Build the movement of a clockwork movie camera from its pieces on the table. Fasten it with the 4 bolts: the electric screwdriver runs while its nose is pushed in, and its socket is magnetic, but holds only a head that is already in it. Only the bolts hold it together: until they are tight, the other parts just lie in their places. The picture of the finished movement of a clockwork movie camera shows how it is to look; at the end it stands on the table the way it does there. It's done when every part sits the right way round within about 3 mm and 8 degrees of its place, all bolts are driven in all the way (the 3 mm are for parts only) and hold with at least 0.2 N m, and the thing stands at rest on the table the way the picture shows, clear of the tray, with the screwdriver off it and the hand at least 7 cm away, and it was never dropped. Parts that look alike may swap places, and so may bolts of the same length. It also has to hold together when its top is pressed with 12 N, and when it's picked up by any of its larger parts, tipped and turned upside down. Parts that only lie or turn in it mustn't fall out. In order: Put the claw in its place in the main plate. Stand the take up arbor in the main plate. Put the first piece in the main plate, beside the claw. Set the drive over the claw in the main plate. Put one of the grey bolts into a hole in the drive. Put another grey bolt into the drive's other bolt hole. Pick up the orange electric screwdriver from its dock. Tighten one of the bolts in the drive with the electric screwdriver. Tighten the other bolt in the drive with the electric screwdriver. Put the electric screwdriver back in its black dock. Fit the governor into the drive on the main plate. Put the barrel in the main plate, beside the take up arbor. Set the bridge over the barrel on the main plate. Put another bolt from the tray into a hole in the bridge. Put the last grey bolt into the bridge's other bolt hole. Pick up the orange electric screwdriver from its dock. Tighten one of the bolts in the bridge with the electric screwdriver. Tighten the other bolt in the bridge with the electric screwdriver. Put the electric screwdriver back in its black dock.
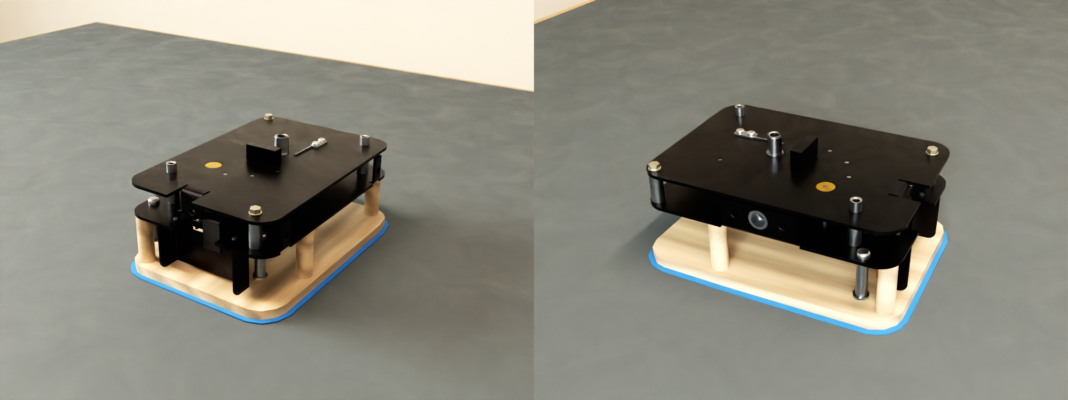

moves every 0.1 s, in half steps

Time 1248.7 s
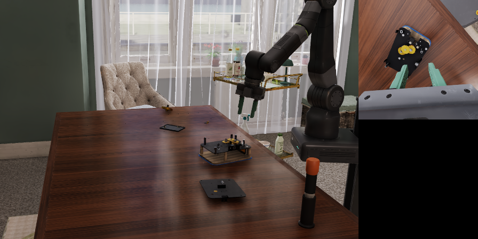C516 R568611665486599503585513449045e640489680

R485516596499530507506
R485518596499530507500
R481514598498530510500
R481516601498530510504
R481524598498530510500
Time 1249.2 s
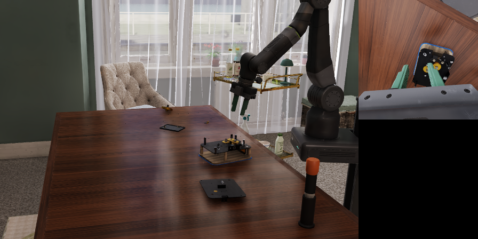C516 R563616692480598505566517427041e636490686

R479528597498530510500
R476526601498530510500
R477522602498530513507
R481522598497530515500
R481524598497528515500
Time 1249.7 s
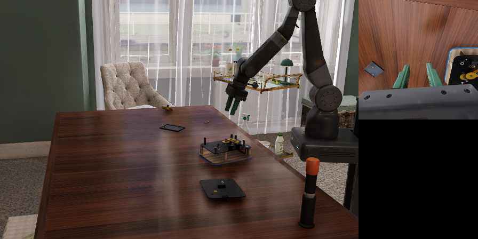C516 R558623720472596508540519410037e625493694

R479524602497528515500
R475524603498530517500
R471526599496528518500
R471530596495528521500
R474534597496528522500
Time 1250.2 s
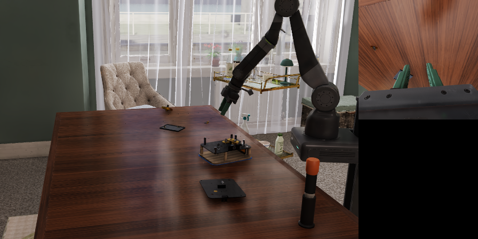C516 R551631747459590513511519402037e613499708

R477532598494528523500
R478530600493526526500
R481528593495524525500
R485528578495520525500
R485530566495516525500
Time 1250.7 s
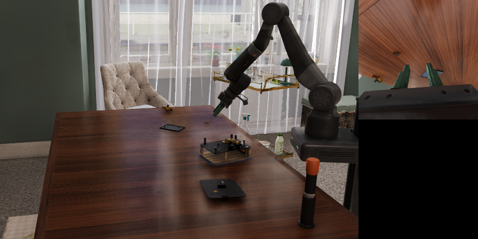C516 R545640773443580520483512402037e607509729

R484528569493516526500
R484528574494516528500
R483526567494514528500
R484522551497512524500
R486516530498506517500
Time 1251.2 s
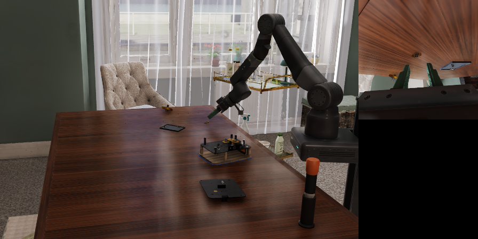C516 R541648792429566526467502406037e608522751

R492510511
R496506500499500503500
hold
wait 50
R502498499500500500497
R503500496
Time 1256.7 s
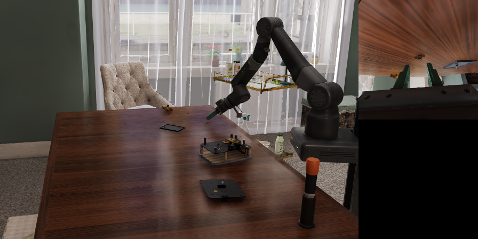C516 R540650794427564526466500406037e608525754

R503502494500500500506
R501508493
R497516495
R496518497
R495516498
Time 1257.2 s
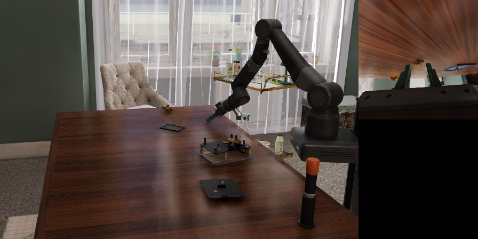C516 R539654793427564526466500406033e606527756

R497512499
R499508498
hold
hold
R502498499
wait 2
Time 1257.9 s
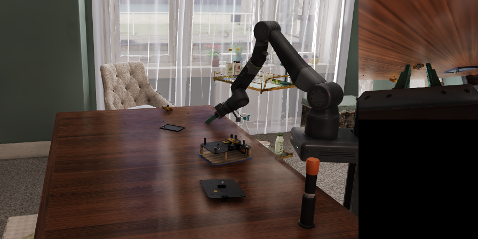C516 R538656793427564526466500406033e605529757

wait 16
R499498498
R498500496501500502496
R498500496
hold
hold
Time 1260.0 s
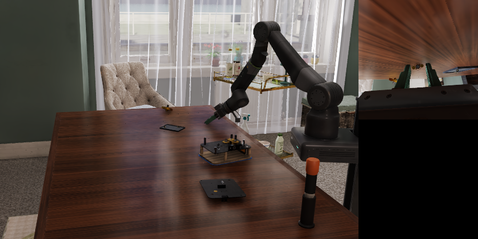C516 R538656793427563526466500406029e605530757

hold
R502498499502500499496
hold
R501498497500500500496
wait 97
R502498499500500500490
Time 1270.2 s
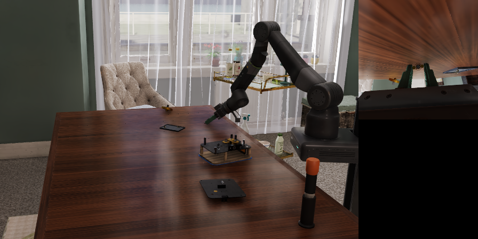C516 R538656793427563526466500406025e605530757

R503494496
R504490495
R506480495
R509470495
R509456491500500496500
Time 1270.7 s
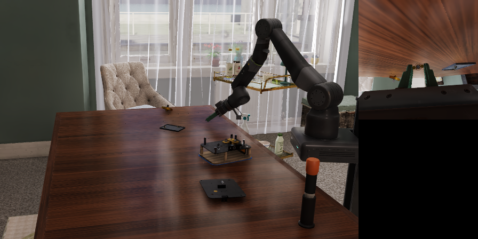C516 R539651792428564526467500406024e607526755

R508444485502498490500
R508450473502494486500
R510466468502492478500
R509474466503494476500
R509478461505492475500
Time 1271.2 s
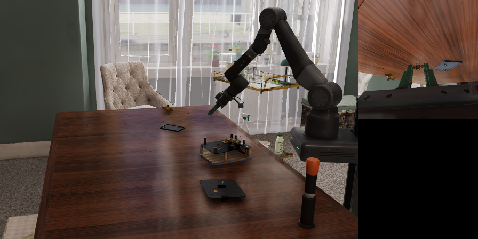C516 R541641784438575523473507404024e607514739

R511486456506490472500
R512490453506490472500
R512490449506488472500
R513492434507482471500
R515492420508478469500
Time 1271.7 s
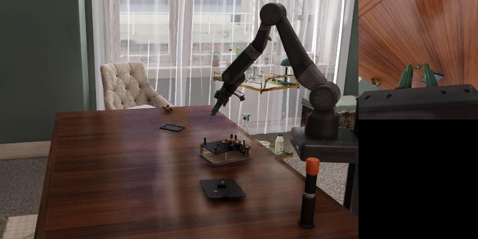C516 R544638769457588520491517402024e604508723

R515488408507474467500
R519484402507470467500
R519482398507468469500
R516482397505468475500
R516482397505466479500
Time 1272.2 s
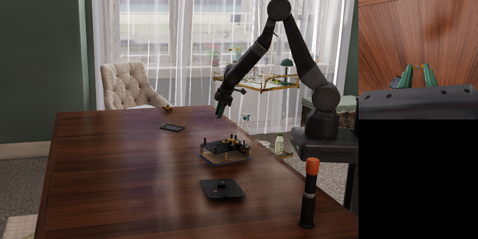C516 R548634742478596517525522406024e606503706

R515482395505466479500
R513480396506466481500
R512482399505466484500
R513486400506466486500
R517488399509466486500
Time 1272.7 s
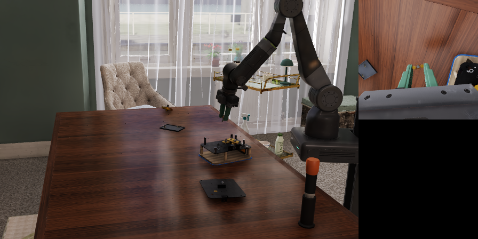C516 R552629713488597519557522421024e611499690

R517490399510466485500
R511490401510466484500
R509490405511466483500
R512488408513466482500
R515486408516468478500
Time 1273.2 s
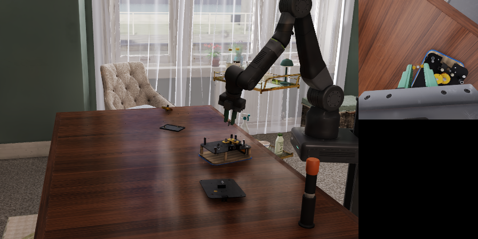C516 R555626687496596529583519447024e614498676

R516486410519470476500
R517490412520470474500
R519496416522472473500
R516514431519480476500
R512532453515486481500
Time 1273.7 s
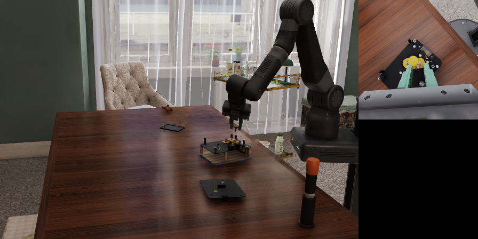C516 R559627664509588548596506472024e611504658

R506542477509492486500
R503544492503496494500
R501534497
R502518499
R503506501500500500500
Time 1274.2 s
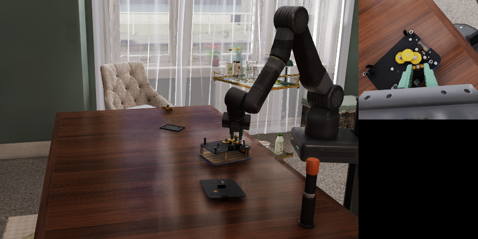C516 R560636662511585551597502475024e604512650

hold
R501500502
hold
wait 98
R502502504
R502506504
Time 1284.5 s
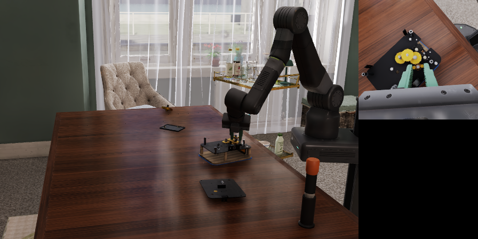C516 R560636662512585551597502475024e604512650

R502510504
R504514503
R504516503
R502514504
R502510504
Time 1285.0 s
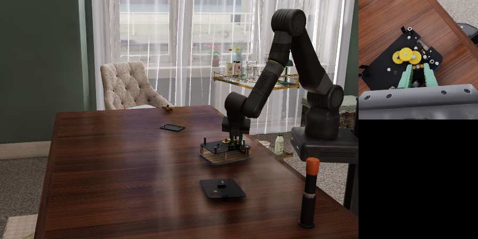C516 R560641662512585551597502475024e602514649

R502506504
R502502504
hold
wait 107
R501500502
R501502502
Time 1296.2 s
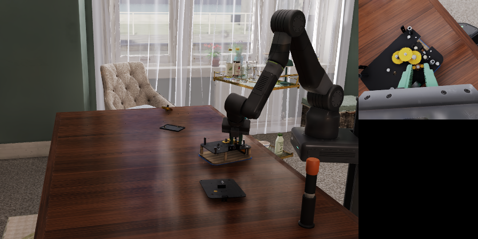C516 R560641663511585551597502475024e601515649

R499502503
R499502503
hold
R503500501
R503500501
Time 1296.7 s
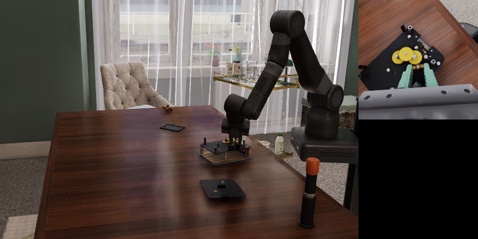C516 R560642663511585551597502475024e601515648

R501502502
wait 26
R503500501500500500514
R503500501500500500505
hold
hold
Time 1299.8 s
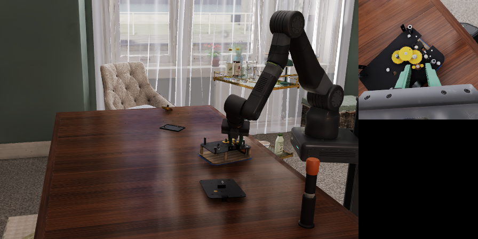C516 R560643663512585551597502475037e600516648

hold
hold
hold
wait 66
R501494502
R503488501
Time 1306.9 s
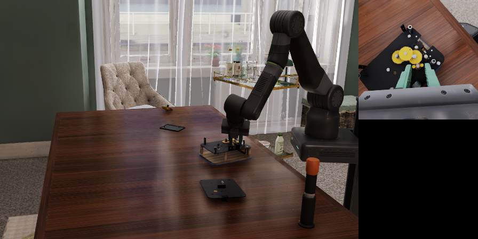C516 R559642663512585551597502475029e600516648

R502484499498500501500
R502480499494498501500
R500478500486496503500
R502480504478496505505
R503482505467494506500
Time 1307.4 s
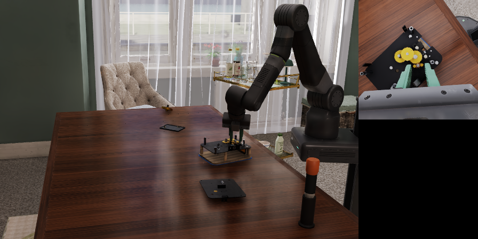C516 R560637662508592539597501477029e605510654

R503484505461492507503
R503488505461490507500
R502494504463490508500
R500498504471494506500
R500500504481496503500
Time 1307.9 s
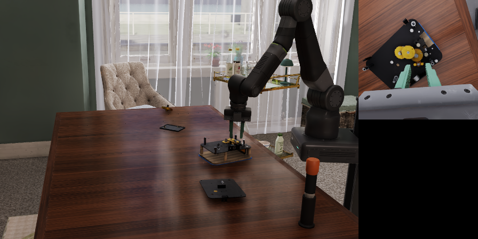C516 R560635664500600508599501484032e612502666

R501504502490498503500
R503504501
R503502501
hold
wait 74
R503504501
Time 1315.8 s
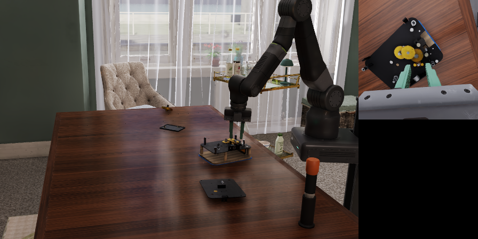C516 R560636664499600506599502485032e612501667

R503508501
R503514501502500499500
R501516502
R500514500
R501512502
